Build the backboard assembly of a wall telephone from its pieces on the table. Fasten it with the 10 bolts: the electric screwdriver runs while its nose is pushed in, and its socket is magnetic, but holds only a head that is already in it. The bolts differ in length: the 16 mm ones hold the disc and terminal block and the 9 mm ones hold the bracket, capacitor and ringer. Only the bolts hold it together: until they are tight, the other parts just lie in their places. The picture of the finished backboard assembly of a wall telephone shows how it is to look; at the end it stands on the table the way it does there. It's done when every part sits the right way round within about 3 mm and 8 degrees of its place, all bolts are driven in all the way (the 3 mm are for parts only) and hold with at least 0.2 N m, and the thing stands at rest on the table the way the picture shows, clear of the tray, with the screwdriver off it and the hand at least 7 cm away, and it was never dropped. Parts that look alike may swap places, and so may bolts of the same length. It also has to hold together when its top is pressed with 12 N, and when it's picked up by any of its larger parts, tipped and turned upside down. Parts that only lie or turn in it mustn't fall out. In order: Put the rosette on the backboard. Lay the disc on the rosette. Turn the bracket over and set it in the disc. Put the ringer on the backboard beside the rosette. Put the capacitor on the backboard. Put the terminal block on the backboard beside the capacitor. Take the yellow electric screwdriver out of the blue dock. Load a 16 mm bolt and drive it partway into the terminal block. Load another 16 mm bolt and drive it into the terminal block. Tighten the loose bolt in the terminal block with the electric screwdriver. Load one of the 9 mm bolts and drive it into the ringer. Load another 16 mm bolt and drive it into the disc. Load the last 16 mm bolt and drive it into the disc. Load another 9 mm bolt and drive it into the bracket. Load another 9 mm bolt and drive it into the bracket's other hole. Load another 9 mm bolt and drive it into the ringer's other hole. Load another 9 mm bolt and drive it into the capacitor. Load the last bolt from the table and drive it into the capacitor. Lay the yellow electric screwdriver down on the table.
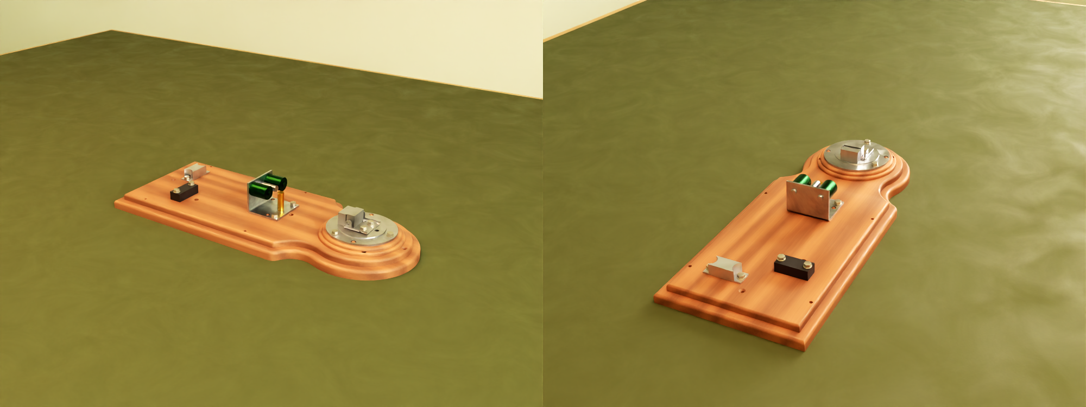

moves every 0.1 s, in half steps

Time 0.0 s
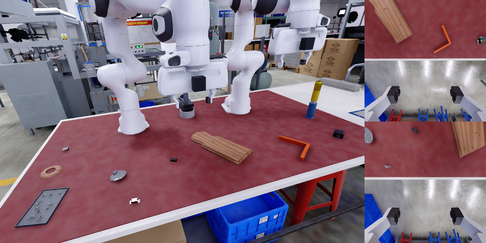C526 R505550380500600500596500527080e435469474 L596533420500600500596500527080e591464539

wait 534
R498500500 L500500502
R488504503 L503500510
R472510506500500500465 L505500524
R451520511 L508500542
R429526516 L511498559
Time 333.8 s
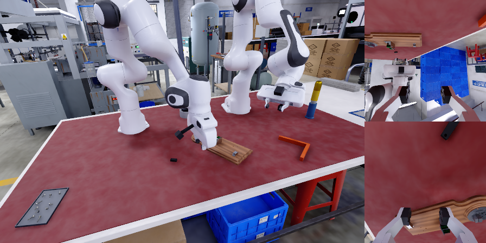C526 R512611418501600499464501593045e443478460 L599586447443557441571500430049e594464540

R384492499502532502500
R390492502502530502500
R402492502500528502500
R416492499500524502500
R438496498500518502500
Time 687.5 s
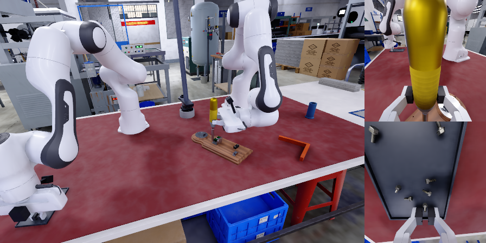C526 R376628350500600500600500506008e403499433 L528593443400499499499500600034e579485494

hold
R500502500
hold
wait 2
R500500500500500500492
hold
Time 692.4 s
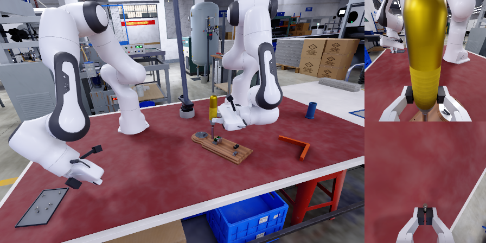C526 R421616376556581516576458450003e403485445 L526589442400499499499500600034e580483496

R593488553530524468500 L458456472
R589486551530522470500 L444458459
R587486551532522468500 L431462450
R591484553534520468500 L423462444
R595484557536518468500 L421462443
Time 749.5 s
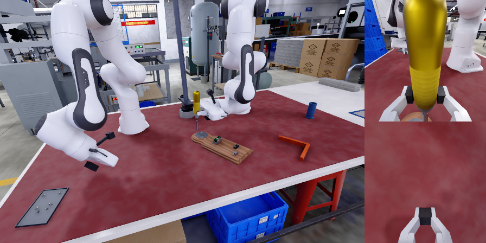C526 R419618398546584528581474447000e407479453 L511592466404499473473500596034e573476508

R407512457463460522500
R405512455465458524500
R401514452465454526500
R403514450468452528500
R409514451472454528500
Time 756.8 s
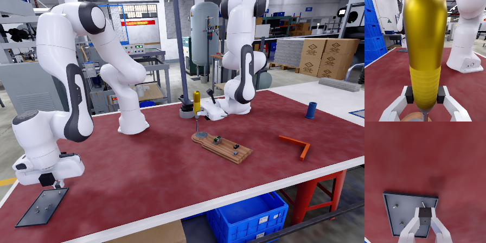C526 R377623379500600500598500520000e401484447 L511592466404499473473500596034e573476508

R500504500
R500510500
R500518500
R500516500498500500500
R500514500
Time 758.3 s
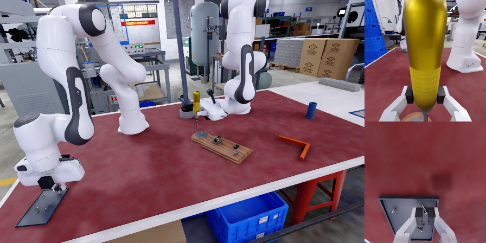C526 R378625377500600500600500509008e402486445 L511592466404499473473500596034e573476508

R500496502500562500500
R500498500500566500500
R500500500502568500500
R500500498502570500500
R498498498500572500500
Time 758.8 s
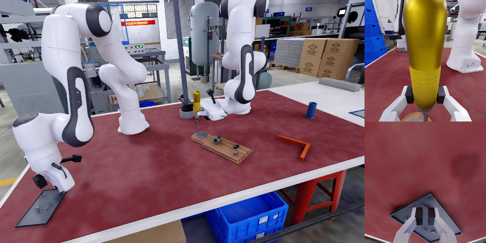C526 R378625377500600500586500450008e407486444 L511592466404499473473500596034e573476508

R498498500500572500500
R500498500500572500500
R500500498500572500500
R500500498500574502500
R498500500500574502500
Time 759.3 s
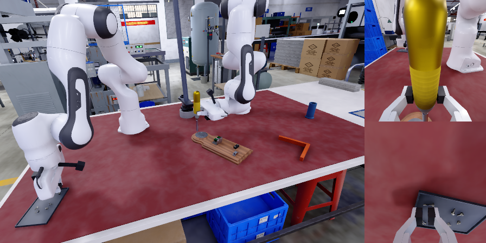C526 R377625377500600500534500406008e413487442 L511592466404499473473500596034e573476508

R500498500500572500500
R498498498500572500500
R500500498502572500500
R500500500502572500500
R500498500500572500500
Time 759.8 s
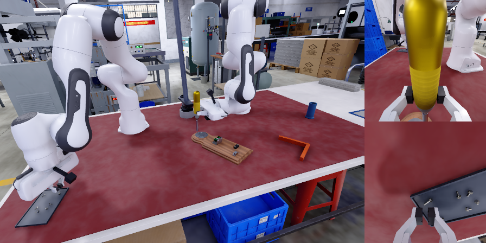C526 R377624377500600500467500406008e419488441 L511592466404499473473500596034e573476508

R500498500500568500500
R500500500500566500500
R498500500500566500500
R500498500500560500500
R498498500500544500500
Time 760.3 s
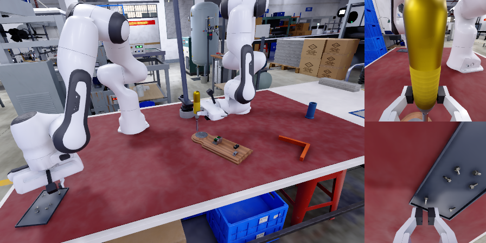C526 R377624377500600500416500446008e424489440 L511592466404499473473500596034e573476508

R500500500500526502500
hold
hold
hold
hold
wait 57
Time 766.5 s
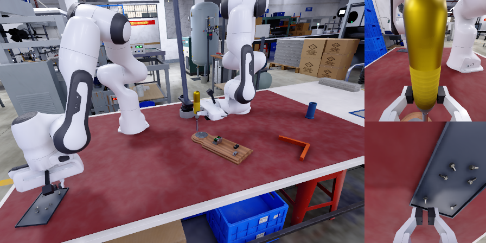C526 R377624377499600500412499453008e426490439 L511592466404499473473500596034e573476508

R500500500500496500500
R502500498500488500500
R502500498500476500497
R502498500500462500500
R502498502500446500500
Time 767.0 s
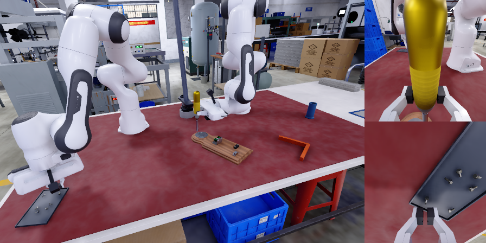C526 R377624377499600500421499438006e424489440 L511592466404499473473500596034e573476508

R504500502500434498500
R502500500500428500500
R502498500500426500500
R504500502500428500500
R504500504500432500500
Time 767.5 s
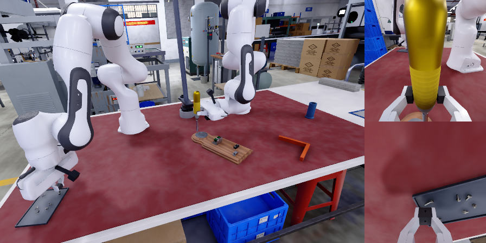C526 R378624377500600500482500402000e419487441 L511592466404499473473500596034e573476508

R504500502500432500500
R504498500500430500500
R504500500502428500500
R504500500500428500500
R504500502500428500500
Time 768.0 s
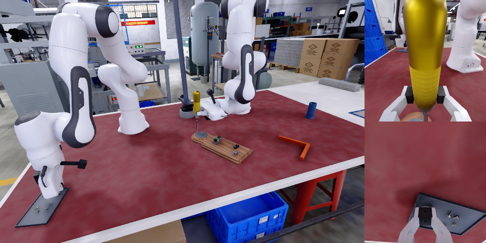C526 R379624378499600500547500412000e414486443 L511592466404499473473500596034e573476508

R504500502500426498500
R504500502500432498500
R502500502500442500500
R504498502500456500500
R500500502500470500500
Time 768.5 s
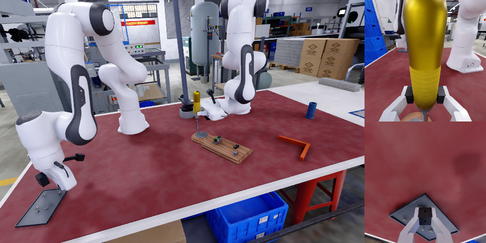C526 R380624378500600500586500449000e409485445 L511592466404499473473500596034e573476508

R500500500500482500500
hold
hold
hold
hold
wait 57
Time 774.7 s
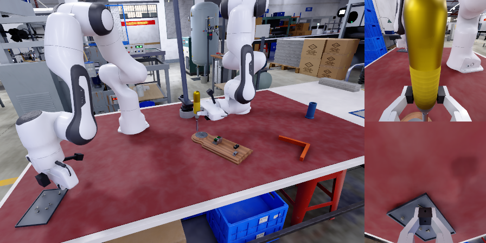C526 R380624378500600500588500453000e409485445 L511592466404499473473500596034e573476508

R500504500
R498508502
R498512502
R498514502
R500512500
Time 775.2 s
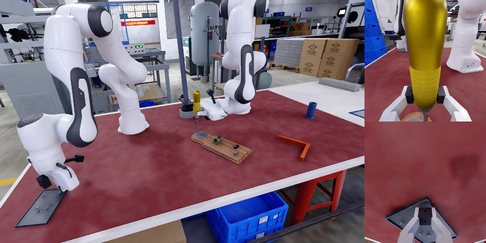C526 R380626378500600500588500453000e408486443 L511592466404499473473500596034e573476508

R500508500
R500504498
hold
R498500496
R496500494
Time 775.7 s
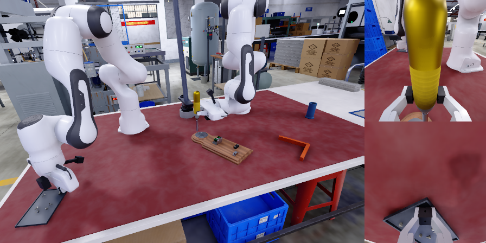C526 R380627378500600500588500453000e408487442 L511592466404499473473500596034e573476508

R496498494
R498496498500502500509
R500492500500508500500
R502490502500518500500
R500492500500536500500
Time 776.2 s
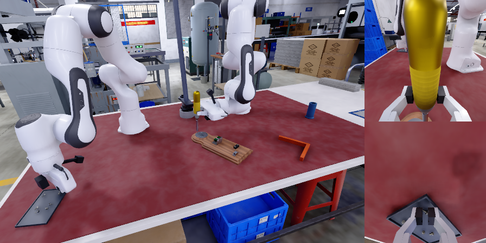C526 R379626377500600500585500448008e409486443 L511592466404499473473500596034e573476508

R498494500500554500500
R498498500500568500500
R498498500500572500500
R498498498500570500500
R496498498500568500500e512502497
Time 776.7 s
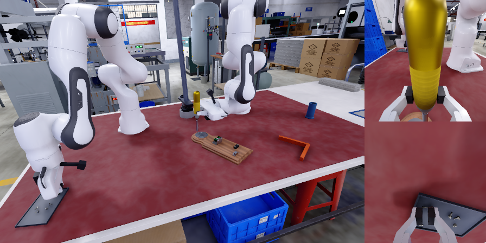C526 R378625377500600500535500406008e413487442 L511592466404499473473500596034e573476508

R496498498500568500500
R494500500500572500500
R498498500500572500500
R498498500500572500500
R498498498500570500500
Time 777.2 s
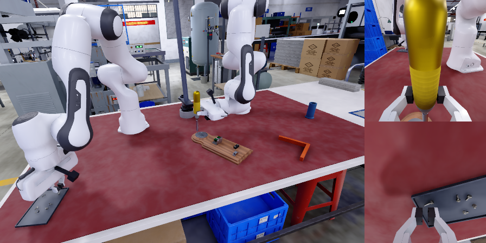C526 R378624377500600499469500405008e418487441 L511592466404499473473500596034e573476508

R498500500502568500500
R496500500502568500500
R496498500500570502500
R496498500500568502500
R498498498500562500500
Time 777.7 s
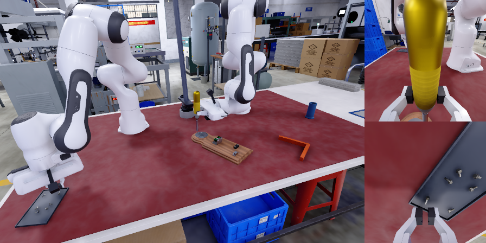C526 R377624377500600500418500443008e424489440 L511592466404499473473500596034e573476508

R498500500500546500500
R500500500500530500500
R500500500500516500500
hold
hold
hold
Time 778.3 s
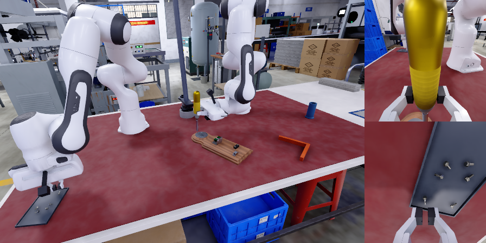C526 R376624377500600500408500461008e426490439 L511592466404499473473500596034e573476508

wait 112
R498502502
R498506502
R498512502
R500512500
R500512500
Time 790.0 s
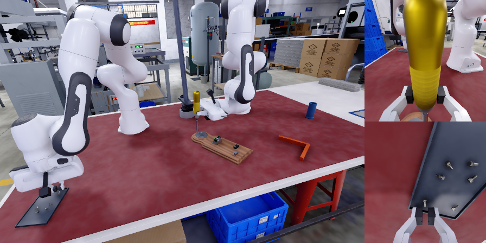C526 R376626377500600500408500461008e425491438 L511592466404499473473500596034e573476508

R500508500
R500508500
hold
R500504500
R500504500
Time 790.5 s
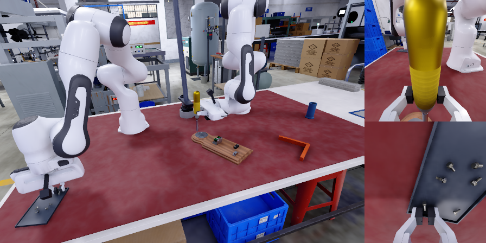C526 R376627377500600500408500461008e425492437 L511592466404499473473500596034e573476508

R500504500
hold
R500502500
hold
hold
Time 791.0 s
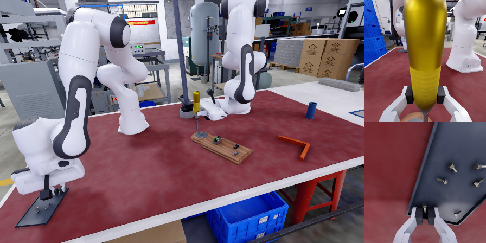C526 R376628377500600500408500461008e425492437 L511592466404499473473500596034e573476508

R498502500
R498502500500500500492
hold
hold
R500502500
hold
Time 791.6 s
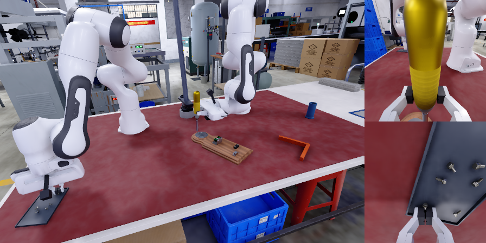C526 R376628377500600500408500461002e425493437 L511592466404499473473500596034e573476508

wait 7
R502500500500500500509
R502496500
R500490500
R498480500
R500476500500500500509
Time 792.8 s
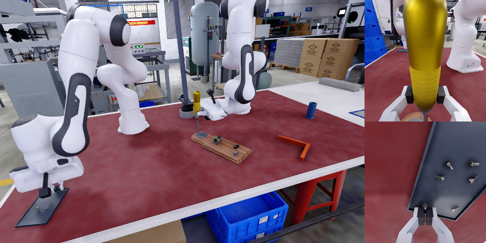C526 R376625377500600500408500461003e425491438 L511592466404499473473500596034e573476508

R502478500
R500486500502500500509
R500492500
hold
hold
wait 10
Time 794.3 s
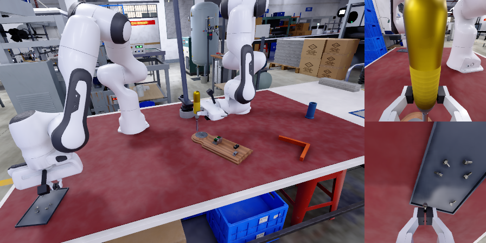C526 R376623377500600501408500461003e426489440 L511592466404499473473500596034e573476508

R510498503500496496500
R525496509501490490500
R549492515503482482500
R571488520504476472500
R590486527504468464500
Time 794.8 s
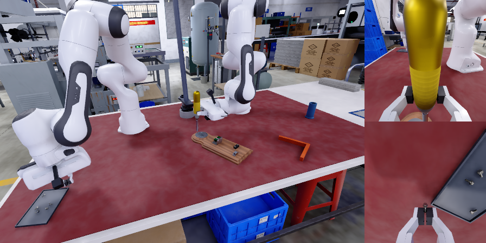C526 R388621381515599504416515447003e424485444 L511592466404499473473500596034e573476508

R602486532504464458500 L500498500
R606484534501464456500 L500490500
R606482534499464454500 L500480496
R604482534495464452500 L493468478500504500500
R604484536493466452500 L486460459500506500500
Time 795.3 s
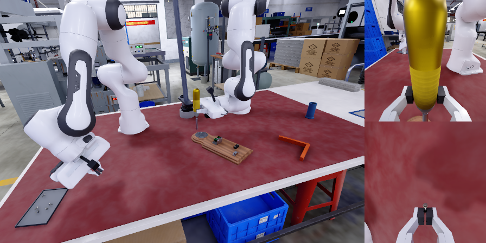C526 R416617390550586514450541423003e420480450 L510587463403499475475500597034e575474511

R602484536491470450500 L474456433500510500500
R604484536489470451500 L467456414500512500500
R600482534487474451500 L462462404500514500500
R596482532485476453500 L460468404500514498500
R596482534483478453500 L461470406498512498500
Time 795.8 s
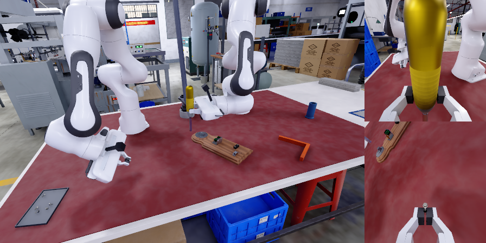C526 R442613399577560521491543410003e419480450 L500577440401499487487499599034e574476508

R602484536483480451500 L465468408498512500500
R604484534481482447500 L465470410500512500500e478530465
R604482532479484447500 L461474412500510500500
R604482532477488447500 L458480426500508500500
R602484536477490447500 L463488442500506502500
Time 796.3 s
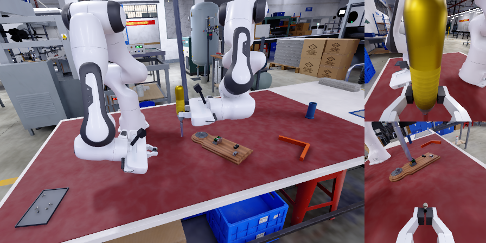C526 R470608408593525526521521405003e420484444 L490571418400499498498500600034e569484499

R594486535479492451500 L468494464
R582488529479496457500 L473500482
R561490520484498469500 L482502493
R539494514491500478500 L488504499500500500500
R518496505 L496502498
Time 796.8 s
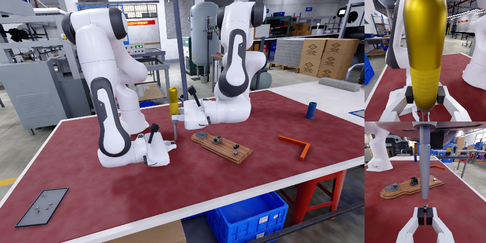C526 R486605414596501527527500404003e422491437 L485571414400499499499500600034e567488495

R506500502500500496500
hold
hold
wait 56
L500502500
L500504500
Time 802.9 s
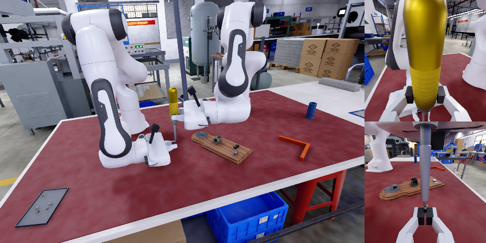C526 R487605414596500527527500404003e422492437 L485571414400499499499500600034e567488495

L502508500
L502508500
L500510500
R500500500500500500509 L500508500
L500508500
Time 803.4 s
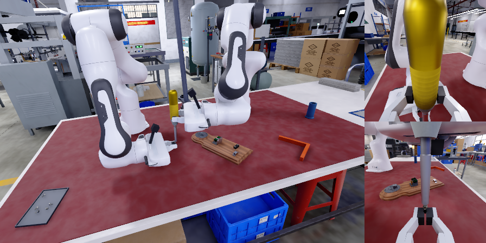C526 R487605414596500527527500404003e422492437 L485573414400499499499500600034e566489494

L502506498
L500502500
L502498500
L498494500
L496494500
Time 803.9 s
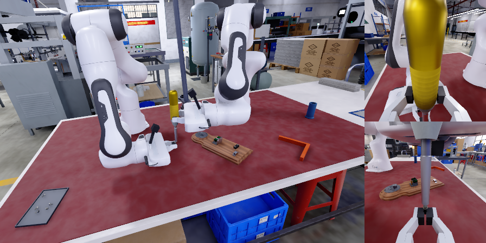C526 R487605414596500527527500404003e422492437 L485573414400499499499500600034e566489494

L494496500
L496500498
L496504498
L498506500
L500506500
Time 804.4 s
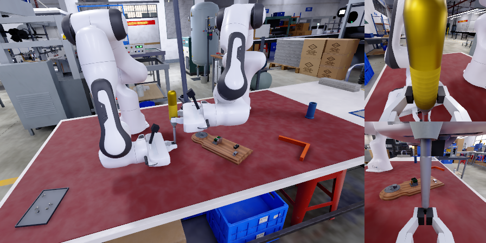C526 R487606414596500527527500404003e422492437 L484574414400499499499500600034e566490494

L500506500
L500508500
L500508500
L500508500
hold
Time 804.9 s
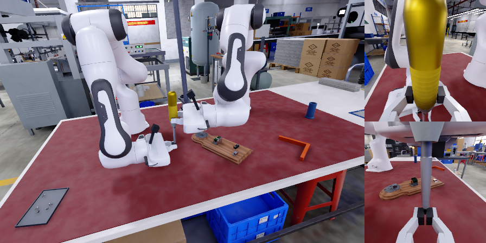C526 R487606414596500527527500404003e422492437 L484574414400498499499500600033e566490493

hold
hold
L502502502
L502500502
hold
L500502500
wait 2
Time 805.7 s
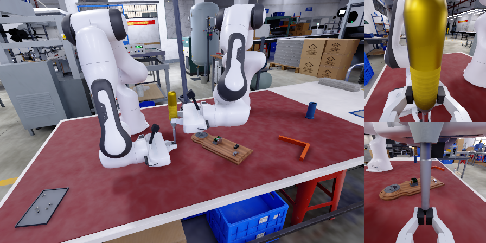C526 R487606414596500527527500404003e422492437 L484574414400498499499500600034e566490493

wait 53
R500498500500500500514
R500498500500500500512
hold
hold
hold
hold
hold
hold
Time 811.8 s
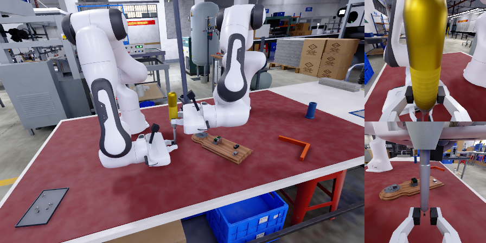C526 R487605414596500527527500404015e422492437 L484575414400499499499499600034e566490493

hold
hold
hold
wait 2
L504496502
R498500502 L508494504
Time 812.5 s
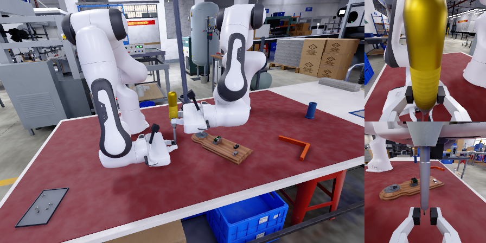C526 R487605414596500527527500404015e422492437 L485575414400499499499500600034e566490493

R497498510500500502500 L521492511
R491496525498500504497 L531492520
R485492551498500508509 L542496536
R478488573497500512500 L545500551
R479486589495500516497 L550508563
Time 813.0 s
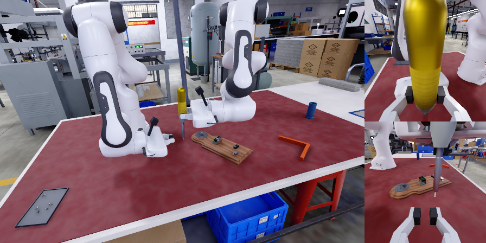C526 R484604424596506527527500404014e422486443 L493574421400499498498500600034e570485497

R481490595495500518500 L554512569
R491496595495498518500 L557514577
R503500586495498518497 L559514583
R518506573495498518500 L559516585
R532512562495498518506 L557516581e516480527
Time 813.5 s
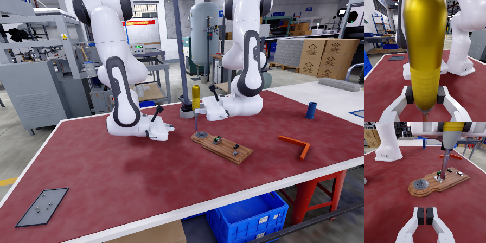C526 R484604448594524526526500404004e425475459 L510578444400499498498500600034e577477505

R547518549495498520500 L557516583
R560522541495498520500 L557516581
R582530533495500520497 L548522569
R598536526495500518500 L535526554
R593540521495500516500 L522532533
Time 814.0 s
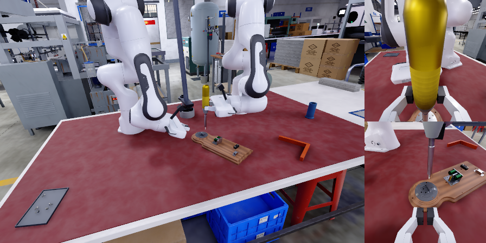C526 R503611458588540525527500404002e437475463 L522584461400499498498500600034e581474510

R579538513495500514504 L513532517
R556534507497502510500 L504526508
R536528504498502506500 L502518502
R516520499498500504500 L500512500
R506510500
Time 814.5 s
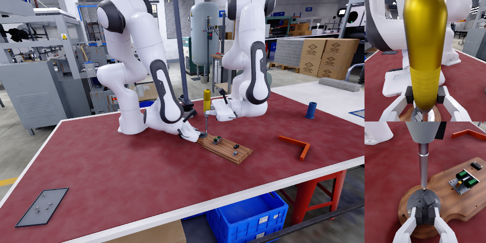C526 R514619459585547524528500404009e446481457 L523589463400498499499500600034e580477504

hold
R500502500 L502500500
hold
hold
hold
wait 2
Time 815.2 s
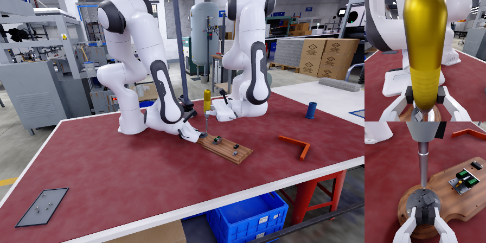C526 R514619459585547524527500404009e446481457 L523589463400499499499500600034e580477504

hold
hold
hold
hold
hold
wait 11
